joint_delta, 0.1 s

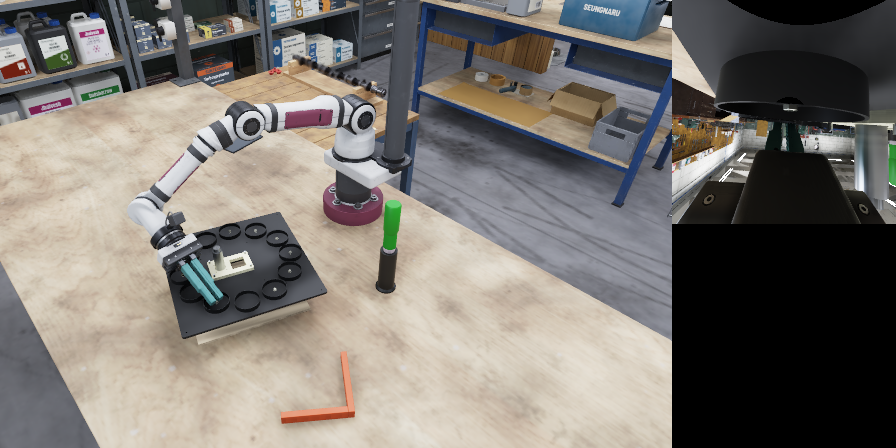R joints 9 73 52 29 102 20, 519 133 102, -7 89 -44, -100 -8 -1, 6. Camera 798 796 810, -54 -58 -61, -74 67 1

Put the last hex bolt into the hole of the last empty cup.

R500500501500499500515
